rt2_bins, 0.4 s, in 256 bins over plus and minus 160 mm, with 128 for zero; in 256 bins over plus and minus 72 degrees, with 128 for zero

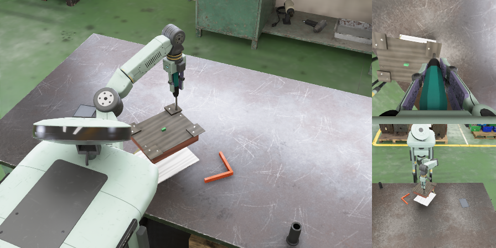R 810 41 327, -1 -1 -100, 93 -38 -1, 27. Base. Camera -470 -560 1448, 67 29 -69, 39 -92 -1

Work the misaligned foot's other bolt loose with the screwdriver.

0 128 128 128 128 128 128 254 128 128 128
